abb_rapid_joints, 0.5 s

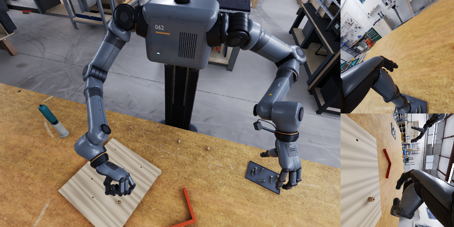R joints 29 35 -36 88 80 -36 -95, 663 -74 874, 70 21 -68, -15 98 15, 13, tips 17 26 107, 26 67 109, 6 43 75, -13 41 66. L joints -24 66 5 127 32 -65 58, 456 446 951, 0 0 -100, -90 -43 0, 96, tips 17 13 122, 29 -106 123, 6 -107 125, -18 -107 121. Torso joints 708. Base. Camera 780 136 1542, -63 -15 -76, -25 97 2
T_ROB_R: MoveAbsJ [28.8,34.9,-36.3,87.7,80.3,-35.9,-94.5], vmax, fine, tool0;
T_ROB_R: g_MoveTo 12.9;
T_ROB_R: Set_thumb [17.2,25.8,107.4];
T_ROB_R: Set_index [25.8,67.0,108.6];
T_ROB_R: Set_middle [5.6,43.4,74.9];
T_ROB_R: Set_ring [-13.1,40.5,66.4];
T_ROB_L: MoveAbsJ [-24.3,66.4,5.0,127.2,31.6,-65.2,57.7], vmax, fine, tool0;
T_ROB_L: g_MoveTo 96.0;
T_ROB_L: Set_thumb [16.9,12.7,121.9];
T_ROB_L: Set_index [29.1,-106.0,123.5];
T_ROB_L: Set_middle [5.6,-106.9,124.6];
T_ROB_L: Set_ring [-18.0,-107.0,121.0];
Set_torso [708.1];
Set_base [0.0,0.0,0.0];

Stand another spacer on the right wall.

T_ROB_R: MoveAbsJ [30.1,32.0,-42.8,106.5,31.6,-55.7,-45.4], vmax, fine, tool0;
T_ROB_R: g_MoveTo 13.1;
T_ROB_R: Set_thumb [17.7,25.4,107.5];
T_ROB_R: Set_index [26.2,67.0,108.6];
T_ROB_R: Set_middle [5.6,43.5,74.3];
T_ROB_R: Set_ring [-13.2,40.6,66.5];
T_ROB_L: MoveAbsJ [-24.4,66.4,5.1,127.3,31.7,-65.3,57.7], vmax, fine, tool0;
